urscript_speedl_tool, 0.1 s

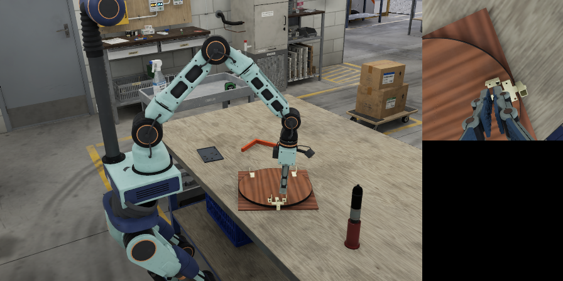R 223 804 1300, -8 100 2, -19 0 -98, 6. Base. Camera 1635, -3 41 91, 100 6 0

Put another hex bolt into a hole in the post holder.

speedl(in_tool([-0.021, -0.004, 0.022, 0.00, 0.00, 0.00]), a=5)
rq_move(254)
set_base([0.000, 0.000, 0.00])
